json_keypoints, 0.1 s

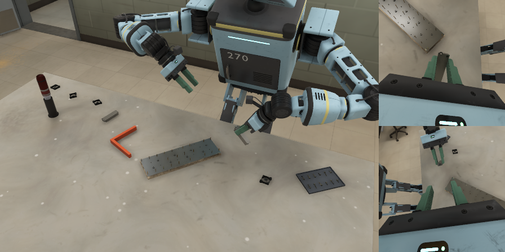R 407 -137 264, 0 75 -66, 100 0 0, 42. L 401 68 110, -1 -63 -77, -98 14 -11, 23. Base. Camera 1347 289 921, -70 -32 -64, -42 91 0
{"right": {"points": [407.6, -226.9, 343.1, 376.6, -136.8, 263.9, 438.3, -136.9, 263.7]}, "left": {"points": [401.6, 144.2, 202.8, 379.5, 71.1, 107.7, 422.2, 65.1, 112.3]}, "base": [0.0, 0.0, 0.000]}

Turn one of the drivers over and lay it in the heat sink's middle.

{"right": {"points": [413.8, -224.4, 306.1, 384.1, -118.4, 249.2, 443.4, -127.4, 234.9]}, "left": {"points": [414.7, 147.3, 200.3, 403.6, 56.1, 122.3, 423.7, 57.3, 120.7]}}
